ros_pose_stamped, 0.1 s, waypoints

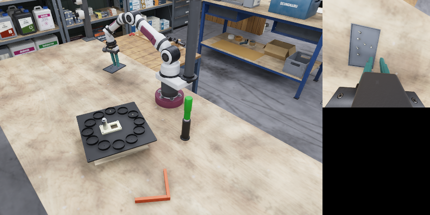R 31 -508 52, -11 2 -99, -30 95 5, 20. Camera 798 796 810, -54 -58 -61, -74 67 1
pose: {position: {x: 0.0307, y: -0.5076, z: 0.0517}, orientation: {x: 0.154, y: -0.987, z: -0.019, w: 0.051}}
gripper: {position: 0.0203}

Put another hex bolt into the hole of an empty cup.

pose: {position: {x: 0.0153, y: -0.5303, z: 0.0386}, orientation: {x: 0.130, y: -0.988, z: 0.008, w: 0.078}}
